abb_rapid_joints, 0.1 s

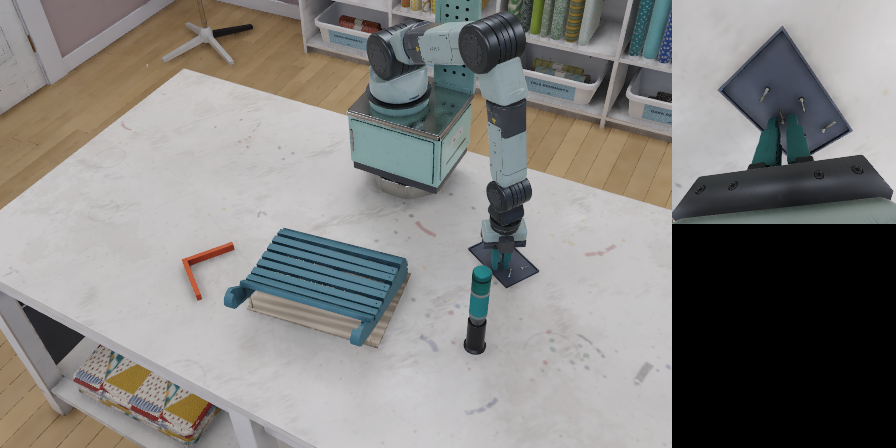R joints -61 57 -1 112 2 11 28, 205 341 15, 0 0 -100, -51 86 0, 13. Camera 1338 677 1272, -59 -41 -69, -51 85 -7
MoveAbsJ [-61.5,56.8,-0.6,112.2,2.5,11.4,27.8], vmax, fine, tool0;
g_MoveTo 13.3;

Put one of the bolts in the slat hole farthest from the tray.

g_MoveTo 10.3;
